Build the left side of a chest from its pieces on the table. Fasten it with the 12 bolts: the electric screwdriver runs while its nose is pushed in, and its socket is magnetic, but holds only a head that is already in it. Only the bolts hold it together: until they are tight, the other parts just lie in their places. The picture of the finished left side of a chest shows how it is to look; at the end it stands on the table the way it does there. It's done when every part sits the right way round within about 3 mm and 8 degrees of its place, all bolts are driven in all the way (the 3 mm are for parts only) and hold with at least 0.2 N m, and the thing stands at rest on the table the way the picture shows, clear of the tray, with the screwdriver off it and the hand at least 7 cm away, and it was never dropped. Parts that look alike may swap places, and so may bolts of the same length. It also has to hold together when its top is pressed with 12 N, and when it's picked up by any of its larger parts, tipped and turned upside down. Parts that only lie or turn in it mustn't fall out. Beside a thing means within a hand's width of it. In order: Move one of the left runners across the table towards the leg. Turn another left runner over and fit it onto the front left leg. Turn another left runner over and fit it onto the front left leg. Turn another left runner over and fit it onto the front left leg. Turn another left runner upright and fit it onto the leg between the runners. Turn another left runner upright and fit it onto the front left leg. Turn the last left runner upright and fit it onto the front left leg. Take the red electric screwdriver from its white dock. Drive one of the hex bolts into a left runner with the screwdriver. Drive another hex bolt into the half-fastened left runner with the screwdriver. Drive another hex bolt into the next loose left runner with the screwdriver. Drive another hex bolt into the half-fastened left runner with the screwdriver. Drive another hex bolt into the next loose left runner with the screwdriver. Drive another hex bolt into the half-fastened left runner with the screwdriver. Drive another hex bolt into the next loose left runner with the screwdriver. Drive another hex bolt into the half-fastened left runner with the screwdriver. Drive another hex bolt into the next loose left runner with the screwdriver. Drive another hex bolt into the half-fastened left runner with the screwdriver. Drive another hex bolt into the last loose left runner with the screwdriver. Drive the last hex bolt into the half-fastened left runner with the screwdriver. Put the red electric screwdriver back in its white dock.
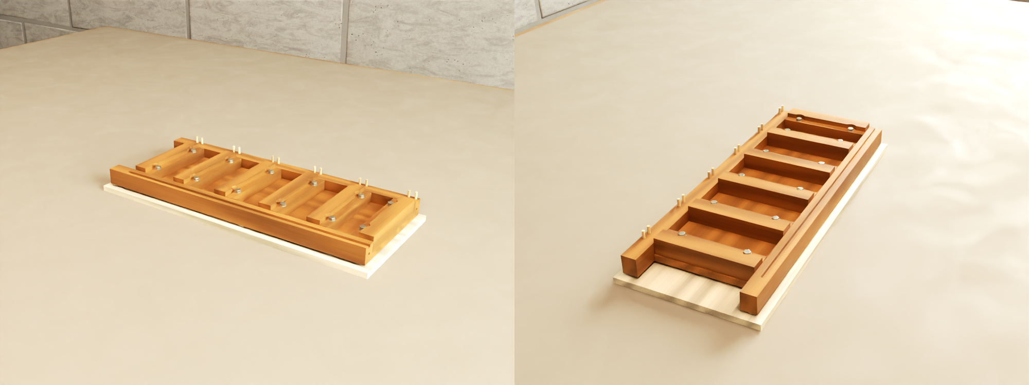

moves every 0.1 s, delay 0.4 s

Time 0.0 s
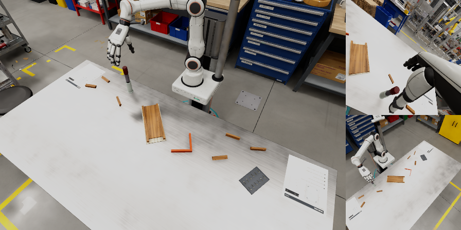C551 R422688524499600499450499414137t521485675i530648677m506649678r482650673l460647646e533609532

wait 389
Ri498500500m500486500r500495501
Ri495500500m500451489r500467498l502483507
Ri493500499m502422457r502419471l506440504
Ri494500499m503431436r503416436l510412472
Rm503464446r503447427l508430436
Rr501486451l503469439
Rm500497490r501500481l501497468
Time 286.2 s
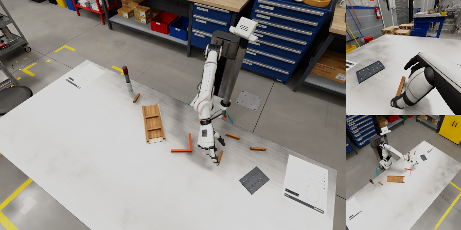C551 R573756385556579474460499408080t521497676i521635678m509562605r486557594l469555584e567681530

hold
hold
hold
hold
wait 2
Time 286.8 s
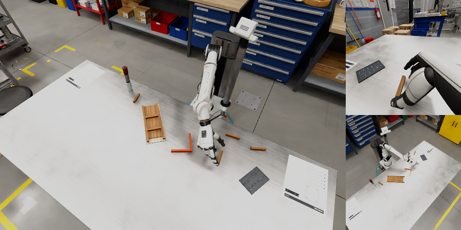C551 R573757385557578474460498408080t521497676i521635678m509562605r486557594l469555584e567681529

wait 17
R500501501
R500507501
R500512501
R499515501
R499514501
R500512501
R500509501
R500506501
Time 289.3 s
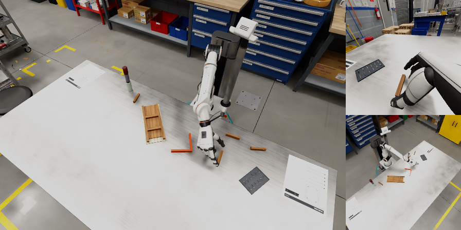C551 R573760385557578474460498408080t521497676i521635678m509562605r486557594l469555584e567681528

R500503501
hold
hold
hold
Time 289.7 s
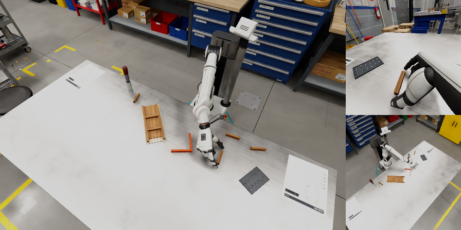C551 R573766385557578474460498408080t521497676i521635678m509562605r486557594l469555584e566681526

hold
Rt500503500i500498500
Rt500509500i500492500
Rt500513500i500487500
Rt499513500i500487500
Rt499513500i500488500
Rt499512500i500489498
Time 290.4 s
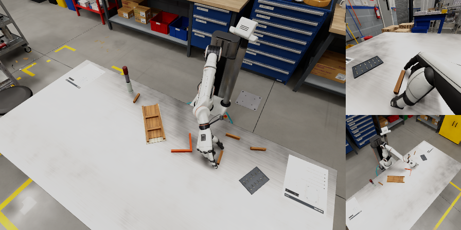C551 R573767385557578474460498408080t522498676i521635678m509562605r486557594l469555584e566681526

R500500500500500500500t499502500i500498500
Rt500507500i501493500m500500498r500500497l501501498
Rt500513500i502488501m500499495r500500496l501501496
Rt500516500i501484500r500500496
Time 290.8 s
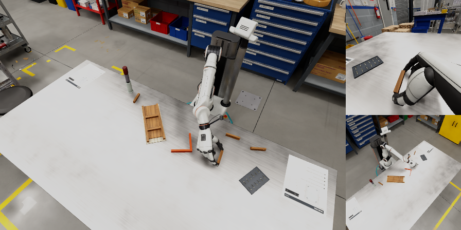C551 R573767385557578474460499408060t522510676i521621678m509562605r486557594l469555584e566681526

Rt500518499i501483499m500500495r500500496l501501496
Rm500500495r500500496l501501497
Rt500517499i501484499r500500496l501501497
Rm500500496r500501496l500501497
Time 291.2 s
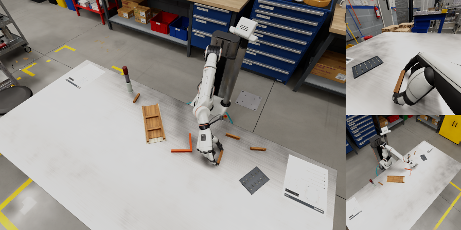C551 R573767385557578474460499408058t522511676i522619678m509562603r486557592l470556582e566681526

Rm500500496r500501496l500500497
Rm500500496r499501496l500500497
Rm500501496r499501496l500501497
hold
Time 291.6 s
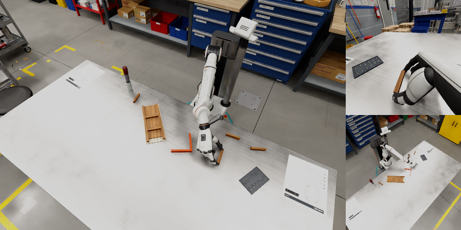C551 R573767385557578474460499408057t522512677i522619678m509561597r486557587l471557578e566681526

Rm500502498r500502498l500501498
Rm500502498l500501499
Rr500502499
Rr499502499
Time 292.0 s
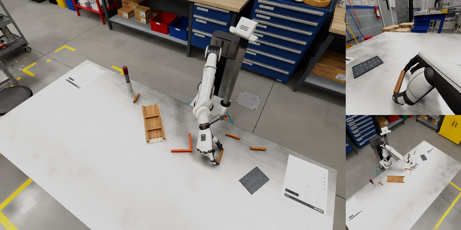C551 R573767385557578474460499408057t522512677i522619678m509562592r486558582l470558574e566681526

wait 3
R500498501
R500491501500500501500
R500484500501500503500t501517499
R502484500503500507500
R503490500505500511500
R504494499506500513500
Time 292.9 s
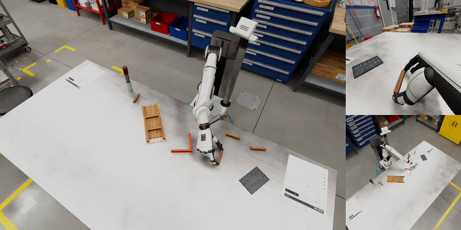C551 R573767385557578474460499408059t522512677i522619678m509564589r485561580l469560572e566681526

R504497498506500515500
R504498498506499516500
R504497498507499516500
R504497498507500517500
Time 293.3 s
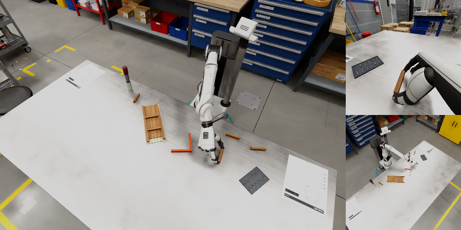C551 R574762385550584478460499408059t522512677i522619678m509564589r485561580l469560572e567681528

R505498498507500518500
R505499499507499517500
R504499499507499517500
R504500499507500517500
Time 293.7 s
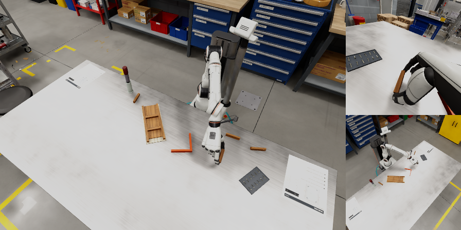C551 R574762384529595487461499408059t522512677i521619678m509564589r485561580l469560572e567682526

R505500499507500517500
R505500499508499518500
R505501499508499517500
R505502499508499517500
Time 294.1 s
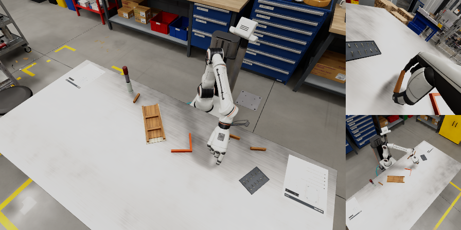C551 R575762384504600497461499408059t522512677i522619678m509564589r485561580l469560572e569682519

R505502500507500517500
R505502500507500517500
R504502499508499517500
R504503499508499517500
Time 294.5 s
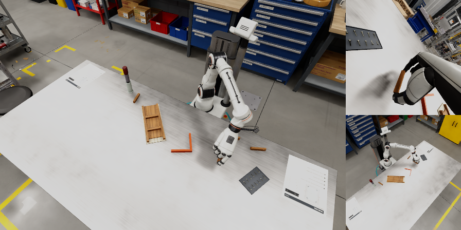C551 R575762384479597508461499408059t522512677i522619678m509564589r485561580l469560572e573684510

R504503499508500517500
R504503500508500517500
R504504500508500516500
R503506501506500513500t502517499
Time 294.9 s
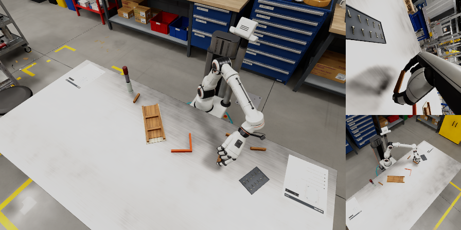C551 R575762384455588517462499408059t522512677i522619678m509564589r485561580l469560572e578688500

R503508501505500510500
R501510501503500507500
R500511500502500504500t500516499
R500509500
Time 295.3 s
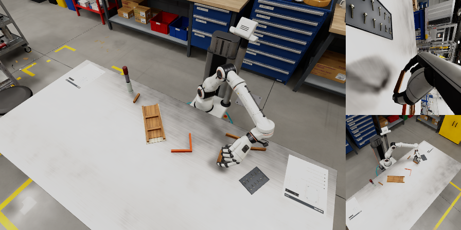C551 R576762383436572526462499408059t522512677i521619678m509564589r485561580l469560572e585693491

R500506501
R500503501t500517499
hold
hold
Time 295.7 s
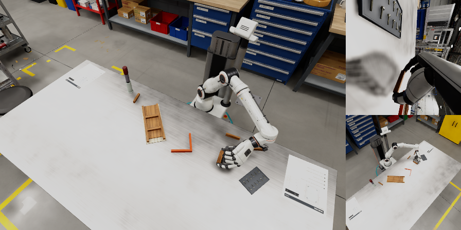C551 R576766383428563529462500408059t523512677i521619678m509564589r485561580l469560572e589697486

hold
Ri501484499
hold
hold
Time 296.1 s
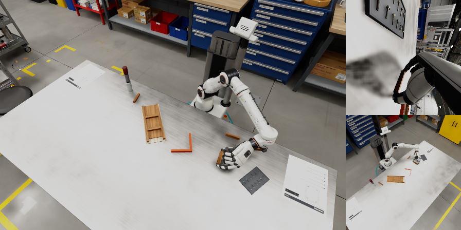C551 R576768383428563530462500408059t522512677i521619678m509564589r485561580l469560572e589697485

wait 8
Rt501512500i501489500
Rt500503500i500497500
Rt500499500i500501500
Rt500499500i500501500
Rt500498500i500502500
Rt500498500i500502500
Rt500494500i500507500m500499503r500499502l500499502
Rt499490500i500511500m500498509r501496505l500498505
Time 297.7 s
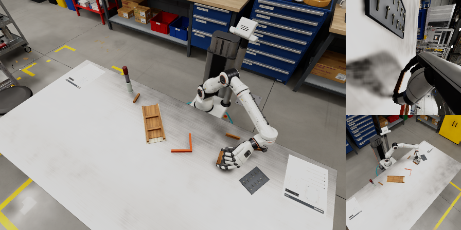C551 R576768383428563530462500408062t522509677i521621678m509564589r485561580l469560572e589697485

Rt499491500i500511500m500497511r500497509l501496506
Rm500498510r500500506l501498507
Rm500500507r500500504l500500505
Rm500501505r500500503l500501504
Rr500500503l501500502
Rm500500502r500500503l501500502
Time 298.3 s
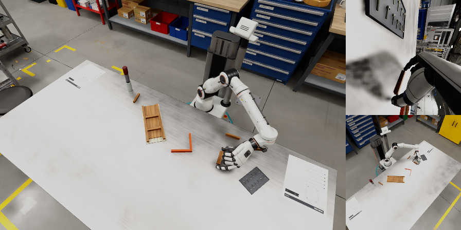C551 R576768383428563530462500408075t521501677i521632678m509562597r486557585l469557577e589697485

Rr500500503l501499501
Rl500499501
Rr500499502l500499501
hold
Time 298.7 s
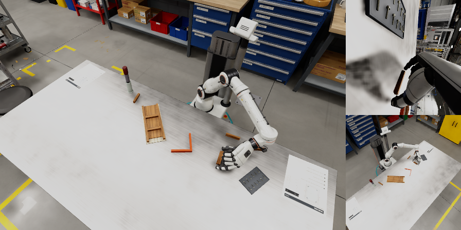C551 R576768383428563530462500408078t521499677i521634678m509562605r486558590l469557582e589697485

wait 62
R499496501
R499488501
R499479501498502499500t500504500i500496500
R499474502495505498500t500510500i500490500
R499475502492507496500t500512500i500488500
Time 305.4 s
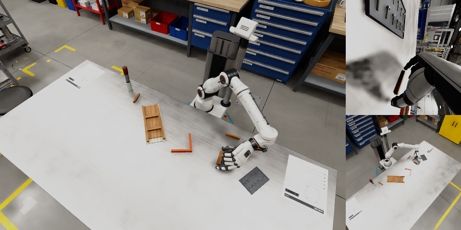C551 R576768383428563530462500408078t521499677i521634678m509562605r486557594l469555584e589697485

R498482501489510495500t500512500i500488500
R497489501487511495500t500511500i500488500
R497495501487512496500t500510499i500488494
R497495501488512495500t500509495i500488487
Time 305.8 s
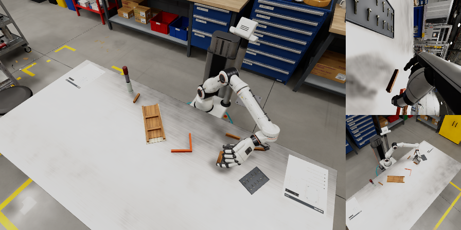C551 R576760384431566530457496410068t521505677i521627678m509562605r486557594l469555584e588696487

R498496501488512495500t500509488i502488479
R497496502487512495500t501509483i502490484
R497496502487511495500t500504491i502490492
R498495502488511495500t501504490i501490499
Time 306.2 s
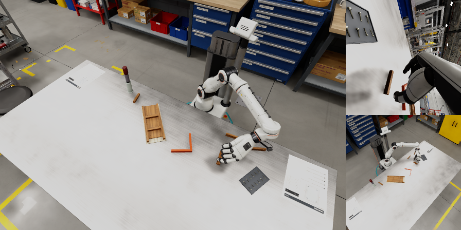C551 R576756383441577526442483420046t521519676i521610675m509562605r486557594l469555584e587695488

R498494502488512495500t502509493i502488500
R498493502487512495500t502512494i501490500
R498494502487511495500t502510498i501494500
R498495503488511495500t501506500i500497500
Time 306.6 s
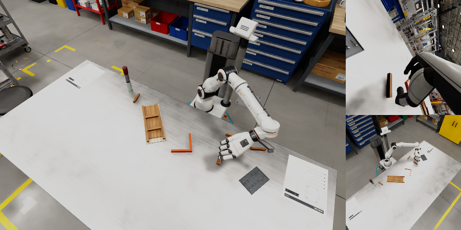C551 R576755383452586520428474436030t522529661i524597657m509562605r486557594l469555584e586694489

R498495503488512495500t500506500
R498495503488512495500t499498499
R498498503487512495500t500500499i501496499m500500499r500500499l501500499
R498500503487511495500t500503498i501493497m500500495r500500496l501501496
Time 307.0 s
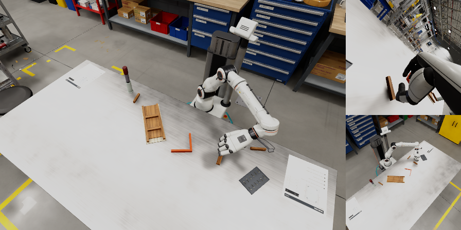C551 R576753382462592509415469456013t524540655i525586657m509562605r486557594l469555584e585693490

R498501502487511495500t501509497i501491495
R498501502488512494500i501494497m500500495r500500496l501501496
R498502502488512494500t501505499m500500495r500500496l501501497
R499501503487512495500t500497503i499507504m500500499r500500499l501500500
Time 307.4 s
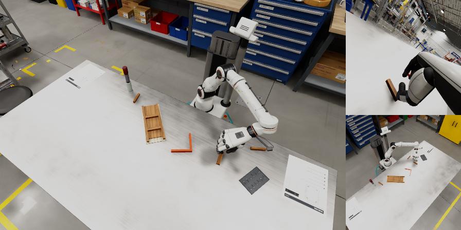C551 R576752382470595497407470479010t524542654i526584657m509562605r486557593l470555584e584692492

R499501503488511495500t499499503m500500503r500501505l500499502
R499501503488511495500r500501505l500499502
R499501503487512494500m500500503r500500503l500499502
R499501504487512494500m500500503r500500502l500500503
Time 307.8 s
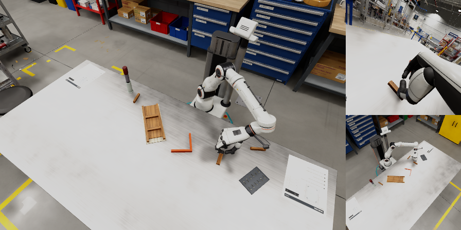C551 R576753382476595482403476501000t525550652i527577653m509562598r486557588l470557579e583691493

R499503504488511495500m500500503
R499507502489510496500m500500503
R499514502491508496500l500500501
R499519501494506497500
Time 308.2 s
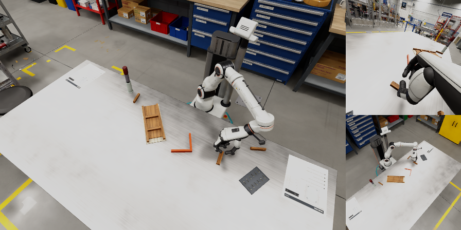C551 R576753382479592467404486523003t524549655i526584657m509561601r486557593l470556581e582690496

R499519501497503498500
R499516501499501499500
R499510501
R500506501
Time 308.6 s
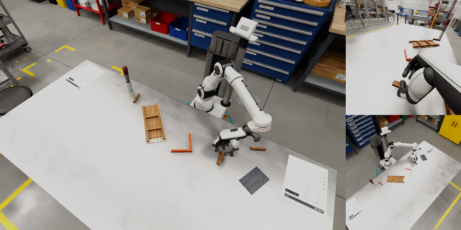C551 R575758381479587456407497538003t524549655i526584657m509561605r486557594l470556584e581689497

hold
R500500501
hold
hold
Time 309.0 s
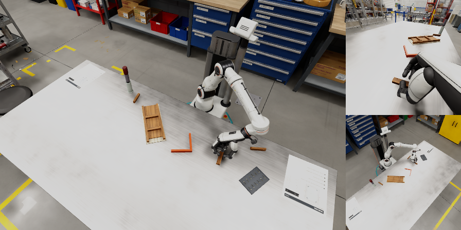C551 R575764381479587455408498539003t524549655i526584657m509561605r486557594l470556584e582689497

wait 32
R499500501
R500502502
R500504501
R500504501499500500500
R499504501
R500504501
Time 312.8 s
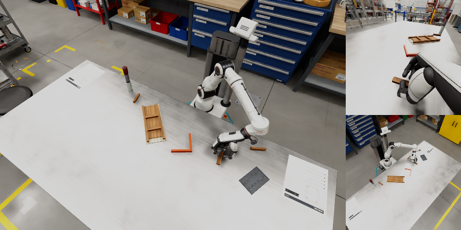C551 R575765381479587455408498539003t524549655i526584657m509561605r486557594l470556584e582690496

R500504501
R500504502
R499504502
R499504501
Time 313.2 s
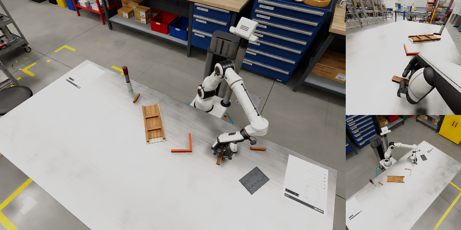C551 R575767381479586454408498539003t524549655i526584657m509561605r486557594l470556584e582690496

R500502501
hold
R500499501
R499499500i499501500
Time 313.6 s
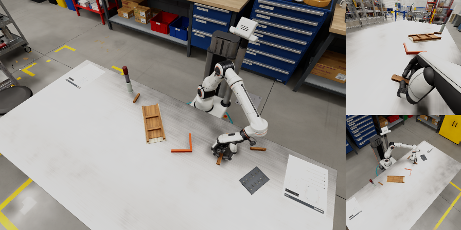C551 R575769382479587454408498539003t524549655i526584657m509561605r486557594l470556584e582690496

hold
hold
hold
hold
hold
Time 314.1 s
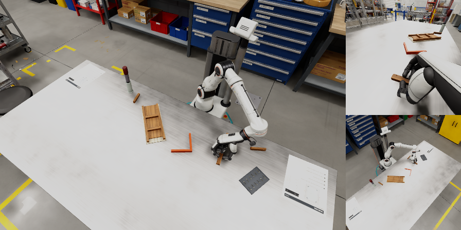C551 R575770382479587455408498539003t524549655i525584656m509561605r486557594l470556584e582690496

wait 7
Ri499500501
hold
hold
Rt500505500i500495500
Ri501495500
Ri501494500
Rt500499500i500499500
Rt500501498i500497498m500501499r500500499l501500499
Rt501503497i501496497m500500496r500500496l501500496
Rt501504498m500500495
